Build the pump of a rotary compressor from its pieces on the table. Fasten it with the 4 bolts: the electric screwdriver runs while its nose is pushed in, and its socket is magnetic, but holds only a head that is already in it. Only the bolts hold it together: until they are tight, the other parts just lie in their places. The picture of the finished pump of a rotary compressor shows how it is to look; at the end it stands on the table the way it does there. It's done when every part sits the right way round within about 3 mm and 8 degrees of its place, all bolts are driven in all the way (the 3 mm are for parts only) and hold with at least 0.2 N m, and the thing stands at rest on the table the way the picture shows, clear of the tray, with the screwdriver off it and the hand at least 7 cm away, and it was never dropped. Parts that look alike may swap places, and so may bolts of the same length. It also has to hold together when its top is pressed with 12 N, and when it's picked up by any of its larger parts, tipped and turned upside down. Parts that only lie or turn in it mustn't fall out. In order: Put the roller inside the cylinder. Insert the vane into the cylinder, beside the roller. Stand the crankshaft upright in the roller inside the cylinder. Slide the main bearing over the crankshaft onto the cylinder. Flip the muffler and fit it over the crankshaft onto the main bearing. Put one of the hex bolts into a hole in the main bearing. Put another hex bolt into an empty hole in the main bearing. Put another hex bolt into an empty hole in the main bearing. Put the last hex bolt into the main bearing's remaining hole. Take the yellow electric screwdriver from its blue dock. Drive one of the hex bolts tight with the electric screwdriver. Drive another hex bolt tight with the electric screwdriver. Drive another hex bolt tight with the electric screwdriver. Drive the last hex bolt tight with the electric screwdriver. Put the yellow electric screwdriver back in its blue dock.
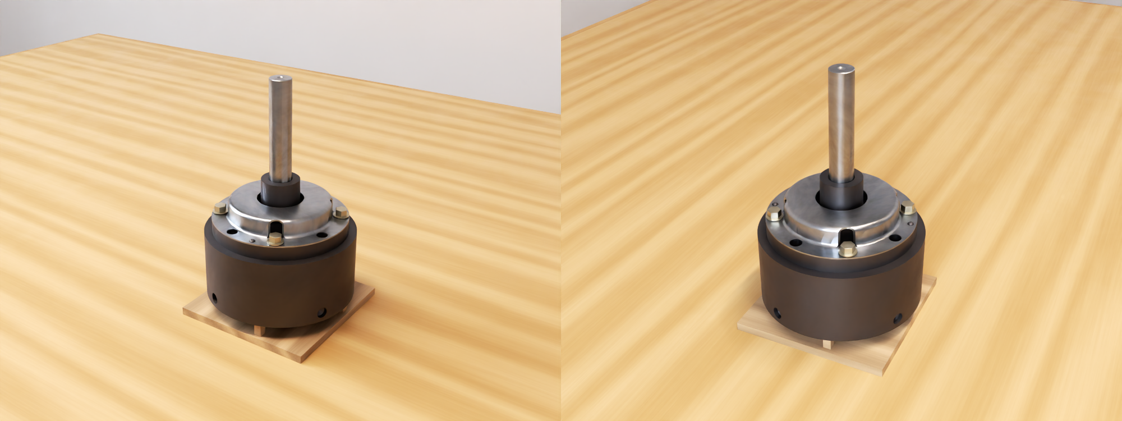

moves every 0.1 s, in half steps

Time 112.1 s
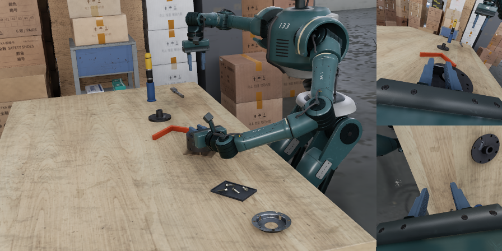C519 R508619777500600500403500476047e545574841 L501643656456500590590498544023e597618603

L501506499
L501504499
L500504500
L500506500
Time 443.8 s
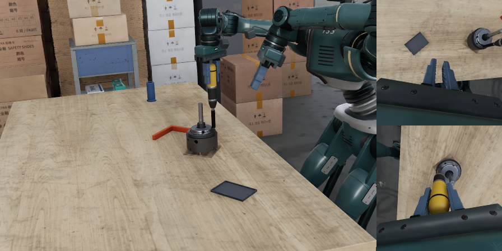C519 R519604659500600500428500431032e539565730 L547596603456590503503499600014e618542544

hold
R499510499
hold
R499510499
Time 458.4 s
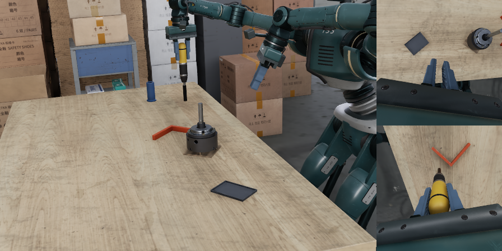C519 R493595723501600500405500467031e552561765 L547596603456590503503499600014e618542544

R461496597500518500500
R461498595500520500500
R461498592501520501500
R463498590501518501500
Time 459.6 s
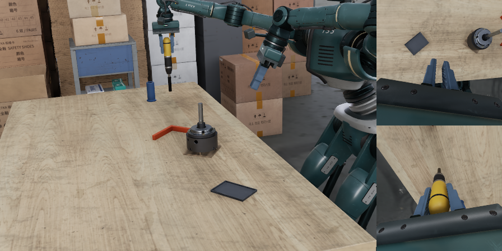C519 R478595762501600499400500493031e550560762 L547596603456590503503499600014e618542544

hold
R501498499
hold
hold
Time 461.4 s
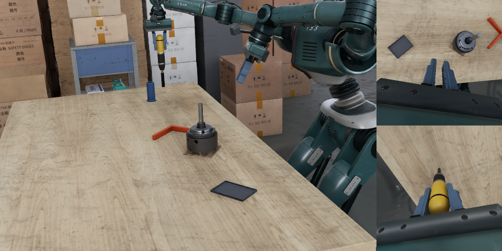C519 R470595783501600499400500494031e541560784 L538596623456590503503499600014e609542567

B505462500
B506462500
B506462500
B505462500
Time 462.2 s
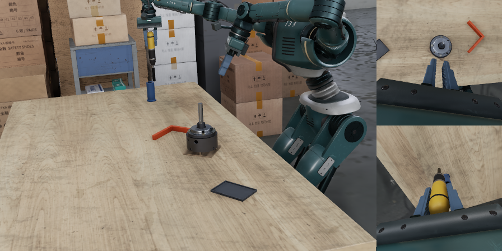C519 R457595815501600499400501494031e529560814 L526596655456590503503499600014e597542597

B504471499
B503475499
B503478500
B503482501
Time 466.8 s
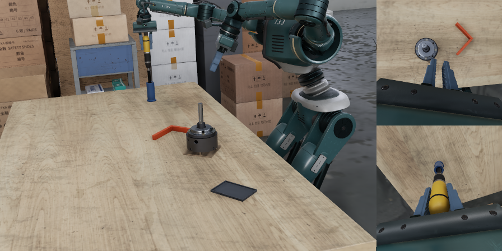C519 R450604833501600499400501494031e524563831 L520596670456590503503499600014e591542612

R501558501
R501556501
R503552500
R501544499
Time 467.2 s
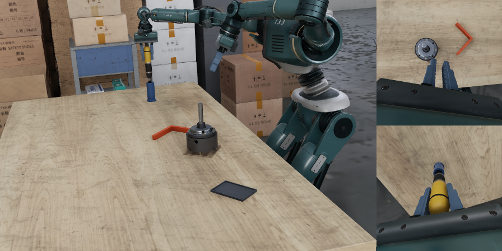C519 R451617833501600499400501494031e525569834 L520596670456590503503499600014e591542612

R501530499
R501518499
hold
R500500500
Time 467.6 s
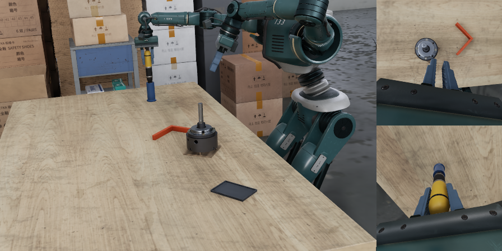C519 R451620833501600499400501495031e526571835 L520596670456590503503499600014e591542612

hold
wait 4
R500500500
R499504499
R499508499
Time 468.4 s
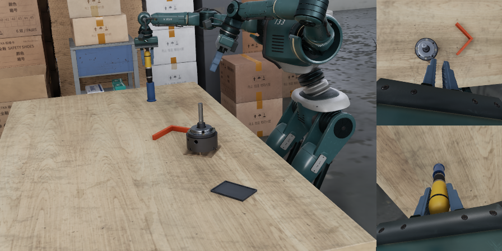C519 R451621833501600499400501494031e525572835 L520596670456590503503499600014e591542612

R500506500
R500506500
R499504499
R499504499
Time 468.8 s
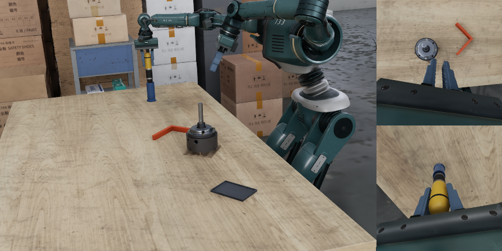C519 R451623833501600499400501495031e525572835 L520596671456590503503499600014e591542612

R499504499
R497506500
R497496500
hold
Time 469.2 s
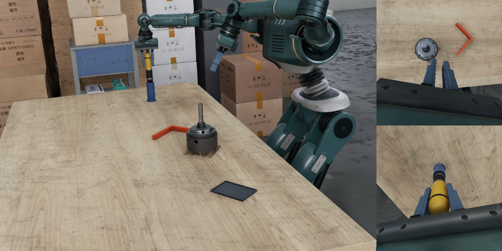C519 R451623833502600499400502495031e525572834 L520596670456590503503499600014e591542612

hold
hold
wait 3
R496498499500500503515
hold
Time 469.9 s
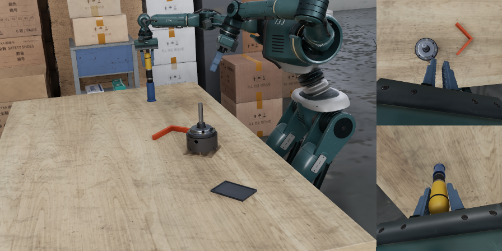C519 R450623833501600499400501494037e525572834 L520596670456590503503499600014e591542612

hold
hold
hold
hold
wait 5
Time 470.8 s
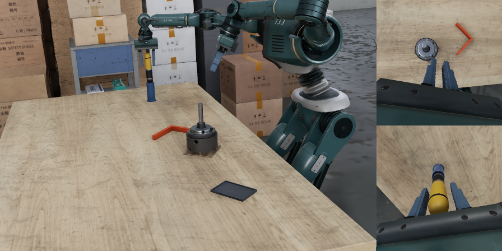C519 R450623833500600499400500494046e525572835 L520596670456590503503499600014e591542612

R501494499
R501484499
R500470497
R497458497
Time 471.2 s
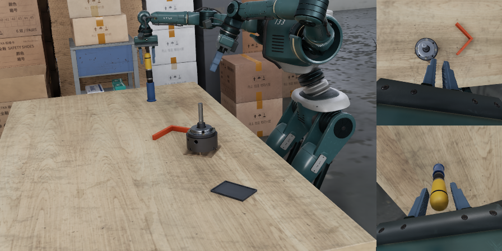C519 R450618832500600499400500494046e525571835 L520596670456590503503499600014e591542612

R499446499
R499438501
R499440501
R499448501
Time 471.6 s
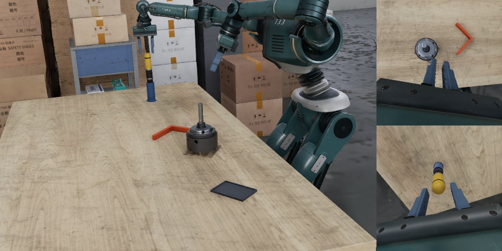C519 R450606833500600499400500494046e524566832 L520596670456590503503499600014e591542612

R501464501
R503478500
R501490501
hold
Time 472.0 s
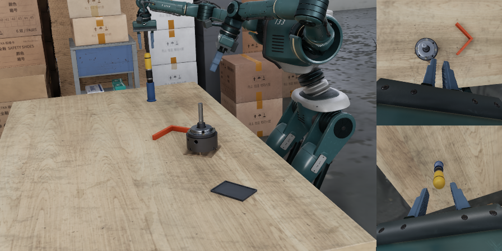C519 R450602833500600499400500495046e524563831 L520596670456590503503499600014e591542612

R500500500
hold
hold
hold
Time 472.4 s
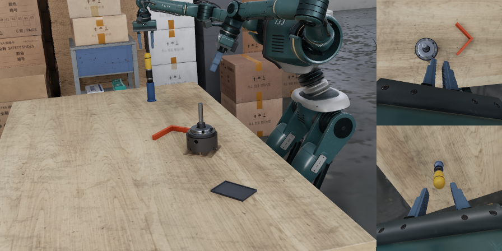C519 R450602833500600499400500494046e524563831 L520596670456590503503499600014e591542612

hold
hold
hold
hold
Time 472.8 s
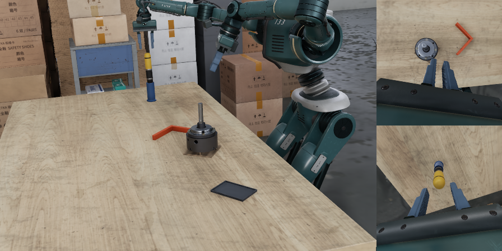C519 R450602833500600499400500494046e524563831 L520596670456590503503499600014e591542612

done
